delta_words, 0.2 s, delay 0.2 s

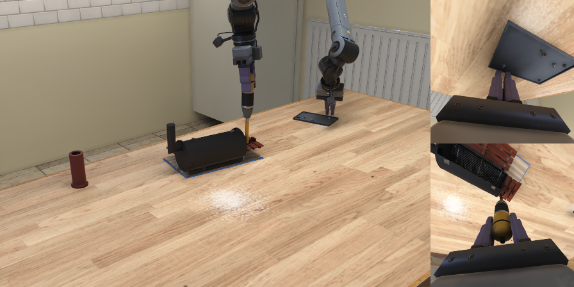R 95 406 1440, 11 99 -4, 34 0 94, 35. L 433 614 1827, 15 90 42, -94 1 33, 8. Base. Camera 647, 0 38 93, 100 1 0

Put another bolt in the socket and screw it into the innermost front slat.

R down 2 close 35 L near 1 tipaway 0 open 1 B500500500
